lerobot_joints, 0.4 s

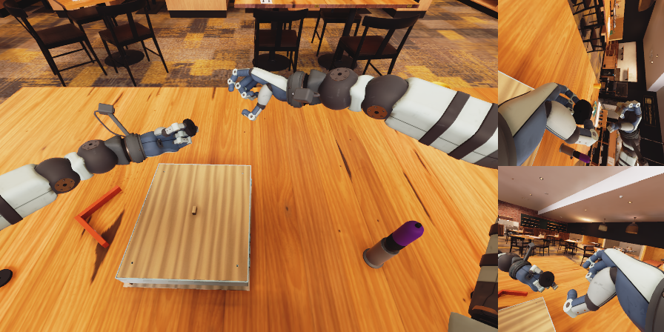R joints 114 41 76 100 8 -15 -32, 525 30 299, -14 78 -61, 77 47 43, 31, tips 12 10 91, 13 69 92, 5 37 62, -8 34 55. L joints 99 70 71 112 -6 -24 50, 512 126 248, 2 -91 42, -67 30 68, 23, tips 14 -15 90, 14 -63 91, 5 -38 53, -8 -36 47. Torso joints 597. Base. Head 0 50. Camera 131 1 565, 64 0 -77, 0 -100 0
{"right_j1.pos": 114.0, "right_j2.pos": 41.4, "right_j3.pos": 76.5, "right_j4.pos": 100.1, "right_j5.pos": 8.4, "right_j6.pos": -15.1, "right_j7.pos": -31.7, "right_grip.pos": 38, "right_thumb_x.pos": 12.3, "right_thumb_y.pos": 9.5, "right_thumb_z.pos": 90.7, "right_index_x.pos": 12.7, "right_index_y.pos": 69.3, "right_index_z.pos": 91.6, "right_middle_x.pos": 4.9, "right_middle_y.pos": 36.7, "right_middle_z.pos": 62.0, "right_ring_x.pos": -8.2, "right_ring_y.pos": 33.9, "right_ring_z.pos": 55.1, "left_j1.pos": 99.2, "left_j2.pos": 70.0, "left_j3.pos": 71.4, "left_j4.pos": 112.3, "left_j5.pos": -5.5, "left_j6.pos": -23.6, "left_j7.pos": 50.3, "left_grip.pos": 28, "left_thumb_x.pos": 13.6, "left_thumb_y.pos": -15.2, "left_thumb_z.pos": 90.4, "left_index_x.pos": 13.6, "left_index_y.pos": -63.1, "left_index_z.pos": 90.9, "left_middle_x.pos": 5.1, "left_middle_y.pos": -37.7, "left_middle_z.pos": 52.9, "left_ring_x.pos": -8.4, "left_ring_y.pos": -36.3, "left_ring_z.pos": 46.6, "t1.pos": 596.6, "forward.pos": 0.0, "left.pos": 0.0, "turn_left.pos": 0.0, "pan.pos": 0.0, "tilt.pos": 50.0}

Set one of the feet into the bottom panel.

{"right_j1.pos": 112.7, "right_j2.pos": 39.2, "right_j3.pos": 76.1, "right_j4.pos": 101.1, "right_j5.pos": 7.4, "right_j6.pos": -11.7, "right_j7.pos": -31.9, "right_grip.pos": 39, "right_thumb_x.pos": 12.2, "right_thumb_y.pos": 9.3, "right_thumb_z.pos": 90.6, "right_index_x.pos": 12.7, "right_index_y.pos": 69.4, "right_index_z.pos": 91.6, "right_middle_x.pos": 4.9, "right_middle_y.pos": 36.7, "right_middle_z.pos": 62.2, "right_ring_x.pos": -8.2, "right_ring_y.pos": 33.9, "right_ring_z.pos": 55.2, "left_j1.pos": 92.0, "left_j2.pos": 61.5, "left_j3.pos": 75.7, "left_j4.pos": 116.2, "left_j5.pos": -15.6, "left_j6.pos": -7.8, "left_j7.pos": 58.9, "left_grip.pos": 10, "left_thumb_x.pos": 13.4, "left_thumb_y.pos": -19.2, "left_thumb_z.pos": 89.6, "left_index_x.pos": 14.5, "left_index_y.pos": -58.9, "left_index_z.pos": 89.8, "left_middle_x.pos": 5.1, "left_middle_y.pos": -37.7, "left_middle_z.pos": 52.8, "left_ring_x.pos": -8.4, "left_ring_y.pos": -35.7, "left_ring_z.pos": 47.0, "t1.pos": 594.9, "forward.pos": 0.0, "left.pos": 0.0, "turn_left.pos": 0.0, "pan.pos": 0.0, "tilt.pos": 50.0}
